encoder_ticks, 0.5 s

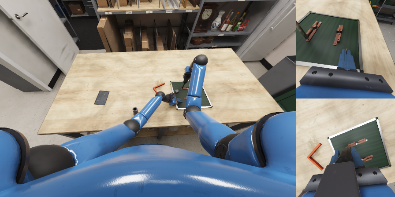R joints 14 33 91 2 -104 -4, 651 -356 175, 33 -6 -94, -17 -99 0, 37. L joints -39 29 55 53 -51 107, 496 -303 39, 6 -84 -53, -100 -3 -5, 2. Torso joints 623. Base. Camera 99 -5 773, 52 -3 -86, -6 -100 0
2212,2419,3082,2068,869,2002,37,1602,2379,2675,2652,1468,3265,2,623,0,0,2048

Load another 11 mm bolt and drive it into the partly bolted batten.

2211,2420,3083,2066,868,2003,27,1586,2413,2618,2668,1478,3280,0,623,0,0,2048
